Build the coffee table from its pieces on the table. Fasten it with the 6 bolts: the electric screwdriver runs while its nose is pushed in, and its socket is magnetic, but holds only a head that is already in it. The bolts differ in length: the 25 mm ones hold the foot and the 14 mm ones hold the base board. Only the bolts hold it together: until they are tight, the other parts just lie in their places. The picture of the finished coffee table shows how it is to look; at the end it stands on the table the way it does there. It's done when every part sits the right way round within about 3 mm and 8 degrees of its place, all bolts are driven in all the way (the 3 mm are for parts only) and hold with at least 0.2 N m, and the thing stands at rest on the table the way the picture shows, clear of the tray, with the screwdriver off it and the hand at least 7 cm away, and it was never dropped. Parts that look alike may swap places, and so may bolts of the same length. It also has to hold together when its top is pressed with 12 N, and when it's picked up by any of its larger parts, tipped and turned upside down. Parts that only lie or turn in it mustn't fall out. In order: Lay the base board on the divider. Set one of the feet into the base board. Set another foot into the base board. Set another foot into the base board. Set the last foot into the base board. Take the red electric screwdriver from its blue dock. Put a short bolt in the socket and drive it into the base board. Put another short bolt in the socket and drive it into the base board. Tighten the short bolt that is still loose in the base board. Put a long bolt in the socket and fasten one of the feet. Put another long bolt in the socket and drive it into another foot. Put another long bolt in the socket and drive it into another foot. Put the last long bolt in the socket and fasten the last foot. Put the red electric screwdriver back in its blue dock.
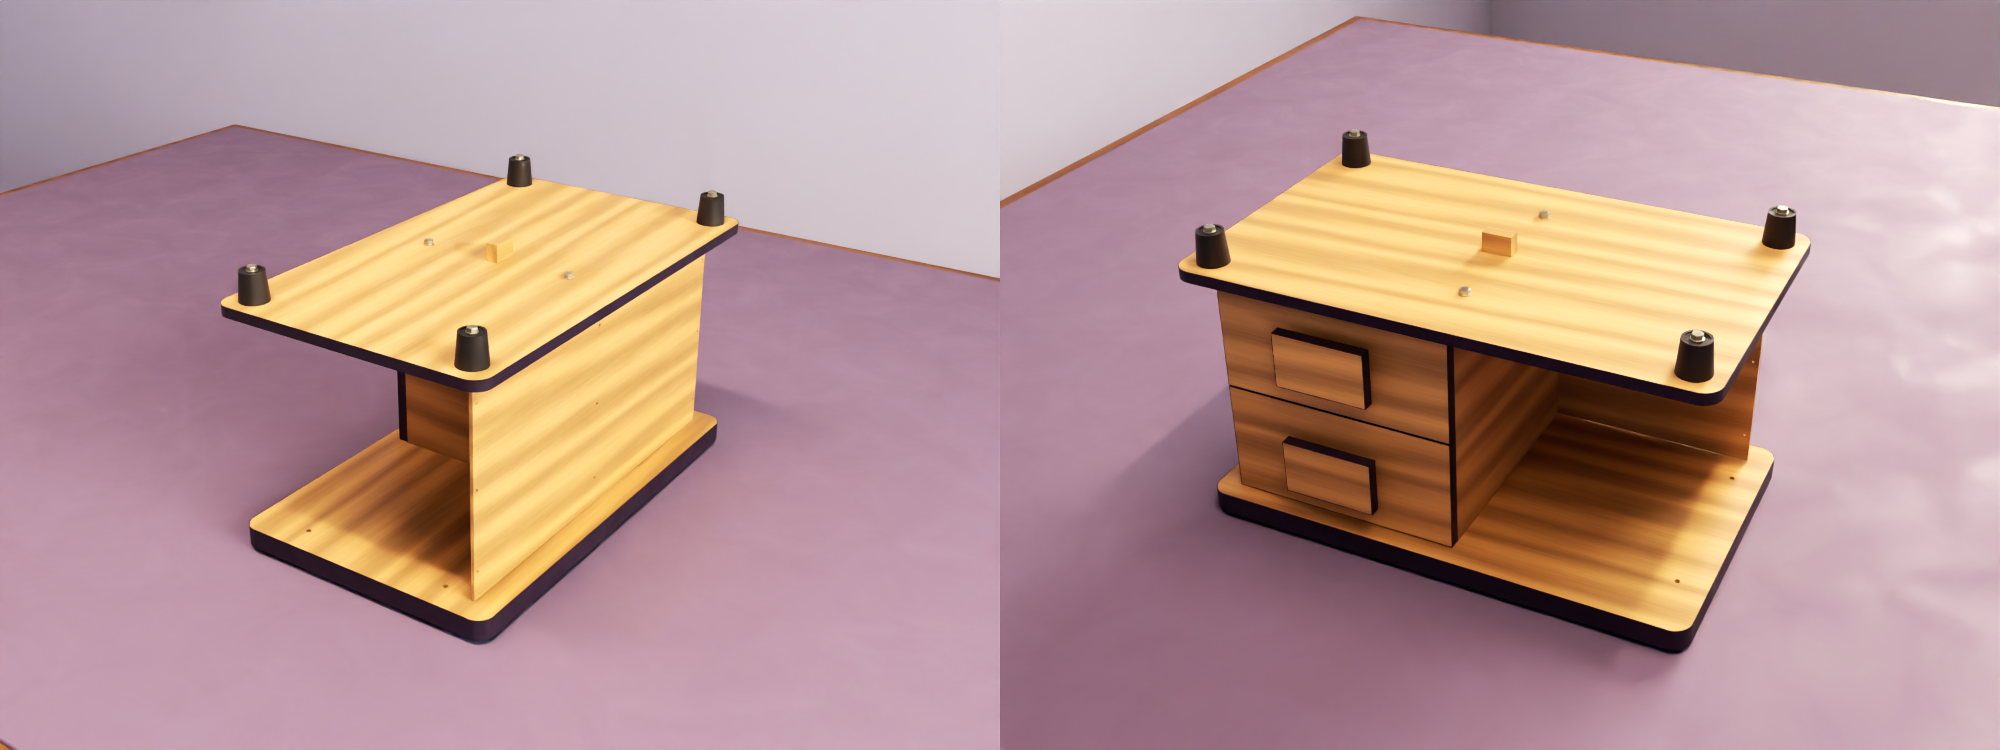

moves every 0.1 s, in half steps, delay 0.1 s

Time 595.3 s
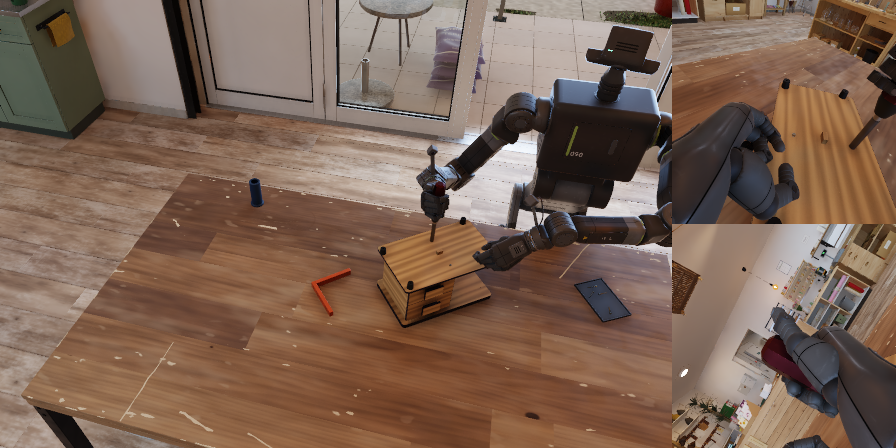C543 R578742526556470423418491444000t567596577i521534581m505528568r489527563l473538572e606800632 L600776515447567552571501571006t517468606i518438608m506456574r490459565l479461559e721749514

hold
hold
hold
hold
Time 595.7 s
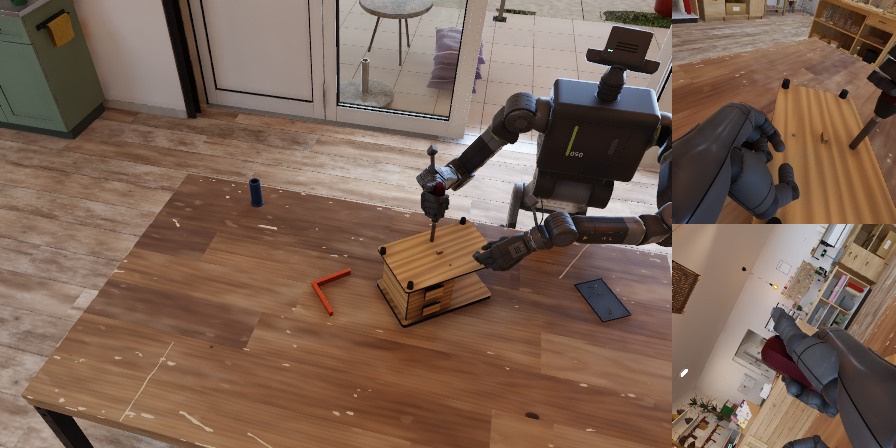C543 R578742526556470423418491444000t567596577i521534581m505528568r489527563l473538572e606800632 L600776515447567552571501571006t517468606i518438608m506456574r490459565l479461559e721749514

R502506500
hold
Rr499502494l500500497
hold
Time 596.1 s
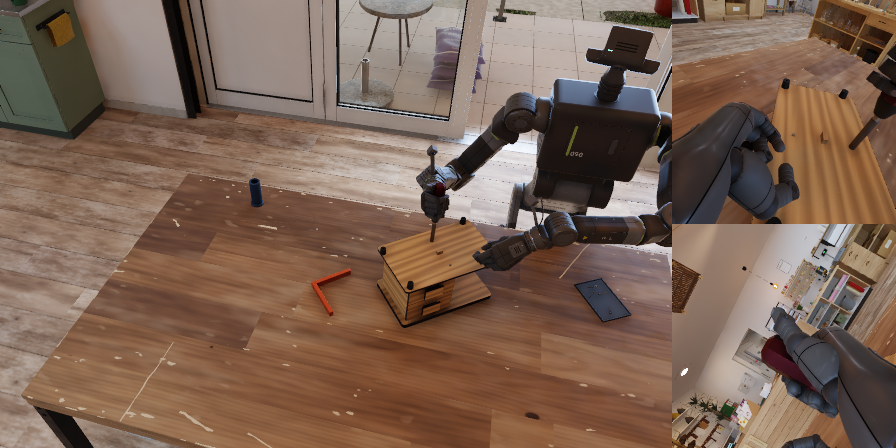C543 R578742525556470423418491444000t567596577i521534581m505528568r489527563l473538572e606800632 L600776515447567552571501571006t517468606i518438608m506456574r490459565l479461559e721749514

hold
hold
hold
hold
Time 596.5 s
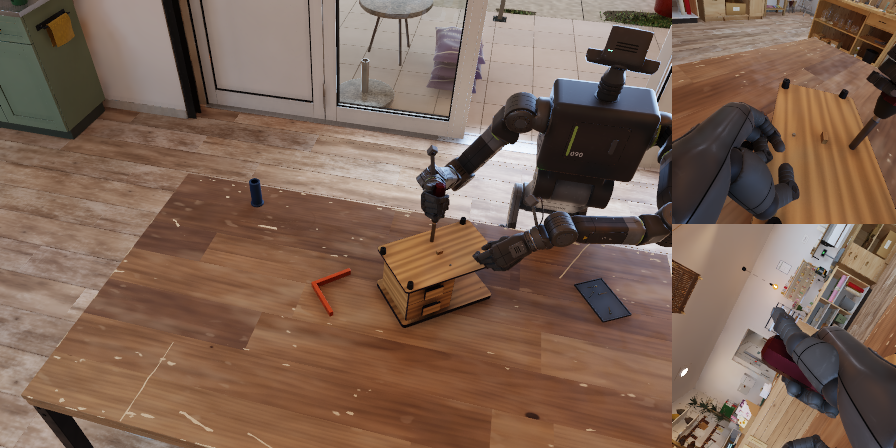C543 R578742525556470423418491444000t567596577i521534581m505528568r489527563l473538572e606800632 L600776515447567552571501571006t517468606i518438608m506456574r490459565l479461559e721749514

hold
hold
hold
hold
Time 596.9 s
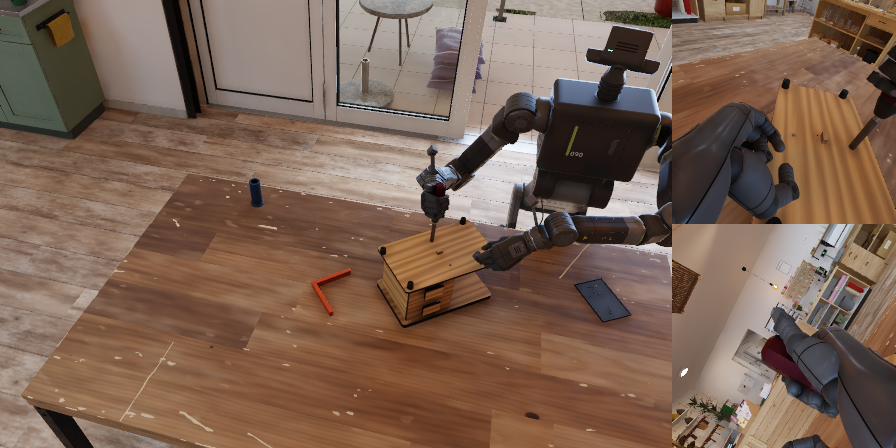C543 R578742525556470423418491444000t567596577i521534581m505528568r489527563l473538572e606800632 L600776515447567552571501571006t517468606i518438608m506456574r490459565l479461559e721749514

R500502500
R500500502
R500494502
R502490502
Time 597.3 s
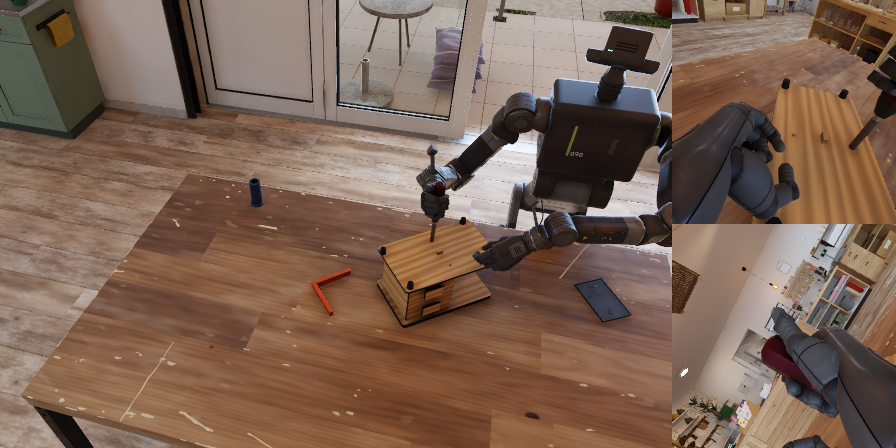C543 R578741526556470423418491444000t567596577i521534581m505528568r489527563l473538572e606799632 L600776515447567552571501571006t517468606i518438608m506456574r490459565l479461559e721749514

R502476502
R504456501
R507440503
R505440503
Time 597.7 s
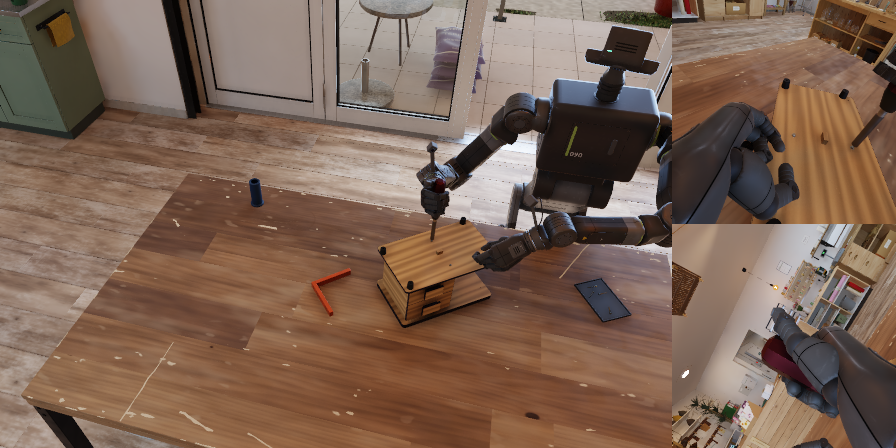C543 R578736525556470423418491444000t567596577i521534581m505528568r489527563l473538572e601797632 L599776515447567552571501571006t517468606i518438608m506456574r490459565l479461559e721749513

R502446502
R502462500
R502476502
hold
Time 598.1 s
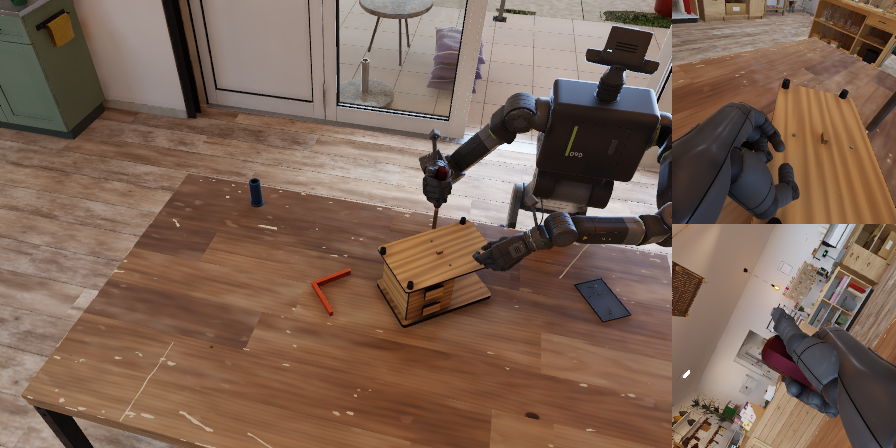C543 R578726526556470423418492444000t567596577i521534581m505528568r489527563l473538572e597794630 L600776515447567552571501571006t517468606i518438608m506456574r490459565l479461559e721749514

hold
hold
hold
hold
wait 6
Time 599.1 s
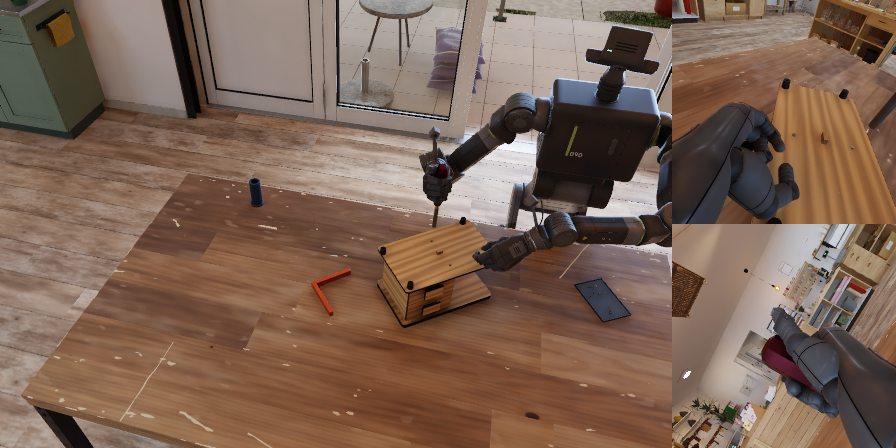C543 R578726526556470423418491444000t567596577i521534581m505528568r489527563l473538572e597794630 L600776515447567552571501571006t517468606i518438608m506456574r490459565l479461559e721749513

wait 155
R505496497 L504496499
R510498488500496502500 L504490491498500498500
R518502476500488502500 L506484476495500495500e493466493
R528508456500480502500 L507480452490500490500
R537514438500472502500 L509480435485500485500e481452498
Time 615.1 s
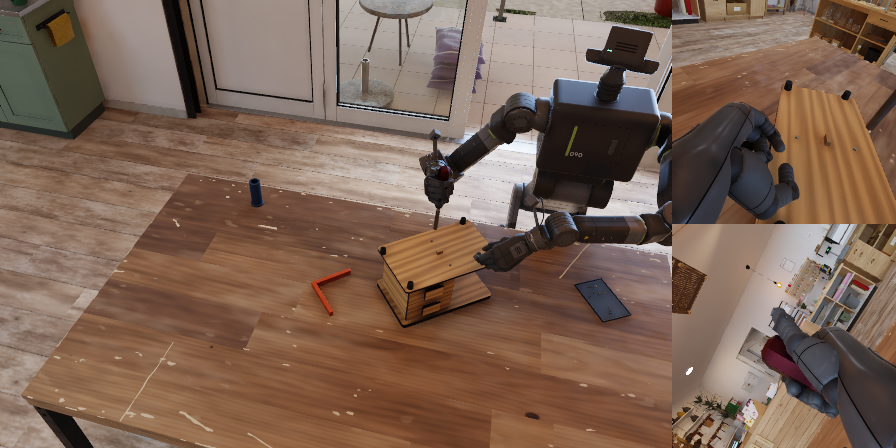C543 R580727522560470426421491439000t567596577i521534581m505528568r489527563l473538572e594793626 L600774512449570550571501571006t517468606i518438608m506456574r490459565l479461559e720744512

R544518426500466502500e492500430 L512492428482500483500
R543522428500468502500 L511502435485500485500
R537528442500474502500 L509508453489500488500
R527530462500480502500 L507506474493500493500
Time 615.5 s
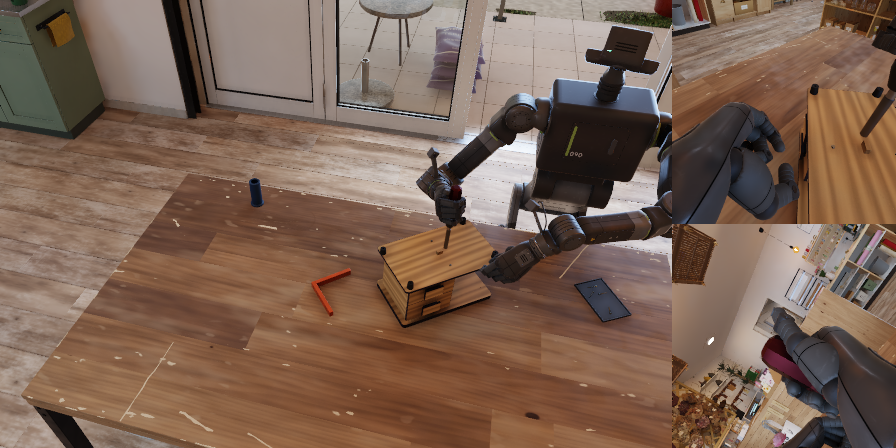C543 R589732508575470442437490423000t567596577i521534581m505528568r489527563l473538572e595794612 L602774497457580542571500571006t517468606i518438608m506456574r490459565l479461559e716739513

R518528486
R508522498
R505512503
L502498502
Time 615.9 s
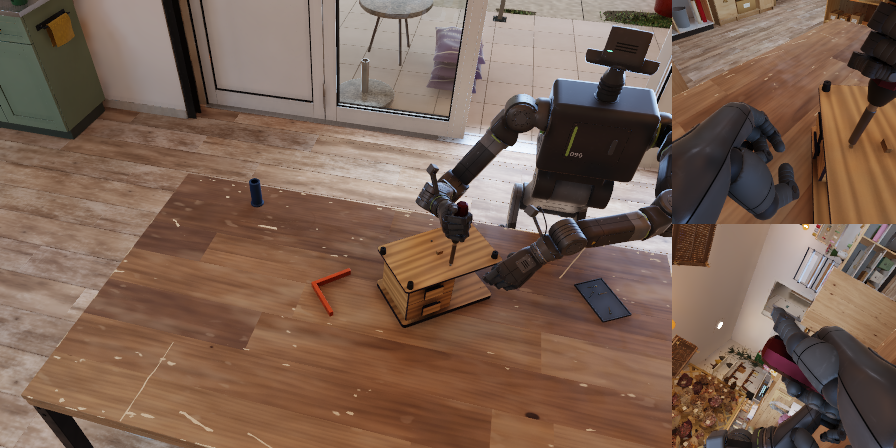C543 R591738504579470447442490419000t567596577i521534581m505528568r489527563l473538572e598796610 L602775495459582540571501570006t517468606i518438608m506456574r490459565l479461559e716738514

hold
hold
hold
hold
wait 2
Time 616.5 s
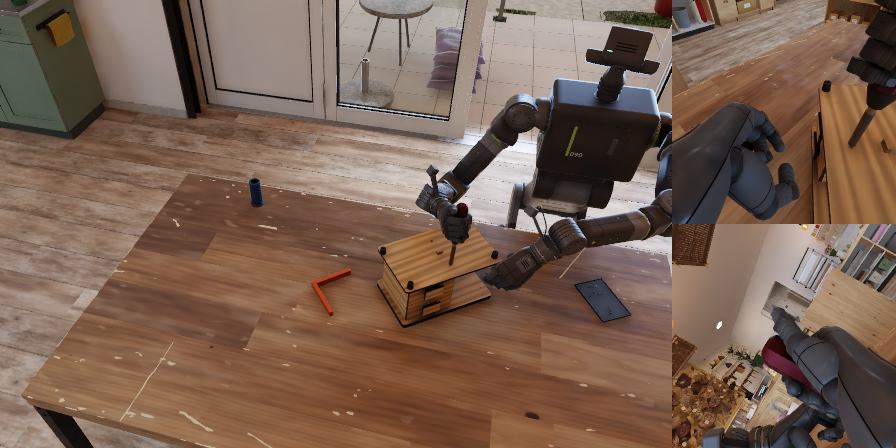C543 R591739504579470447442490419000t567596577i521534581m505528568r489527563l473538572e598796610 L602775495459582540571501571006t517468606i518438608m506456574r490459565l479461559e716739514

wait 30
R504496501
R507498503
R507500503
R505502503
R502502502
R502502502
